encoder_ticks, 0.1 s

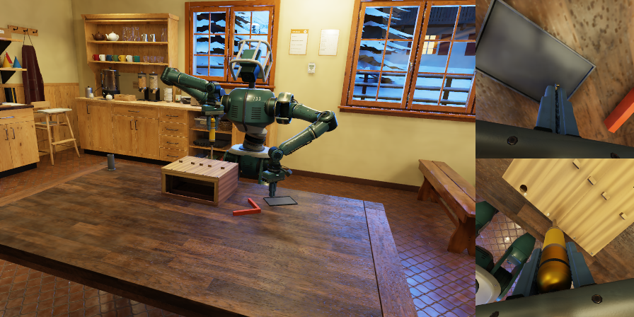R joints 127 40 -107 128 -63 80 27, 317 -123 1084, 0 0 -100, 81 -59 0, 31. L joints 86 50 -121 108 -104 59 115, 396 242 799, 0 0 -100, 80 -60 0, 2. Torso joints 415. Base. Camera 1799 502 1369, -92 -29 -27, -32 95 5
3491,2502,830,3500,1330,2959,2359,31,3030,2621,672,3273,864,2718,3357,2,415,0,0,2048

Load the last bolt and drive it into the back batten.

3485,2504,826,3505,1320,2951,2362,0,3030,2620,672,3272,864,2718,3356,0,415,0,0,2048
